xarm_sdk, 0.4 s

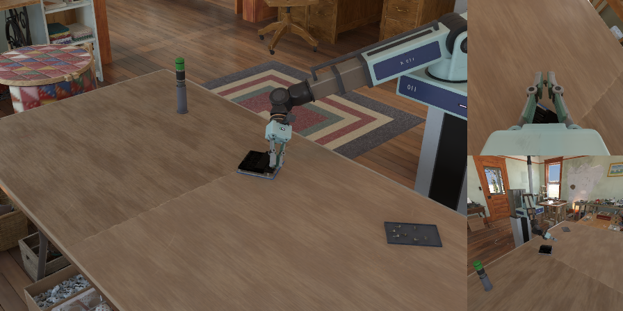R 645 -206 83, 62 55 -55, 78 -48 39, 8. Base. Camera 1782 924 1040, -56 -66 -50, -76 65 -1
arm.set_servo_cartesian([645.1, -206.0, 82.7, 144.6, -47.1, 85.8])
arm.set_gripper_position(73)
base.move(0.0, 0.0, 0.0)

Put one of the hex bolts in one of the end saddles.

arm.set_servo_cartesian([655.3, -303.7, 70.8, 173.7, -67.5, 37.3])
arm.set_gripper_position(65)
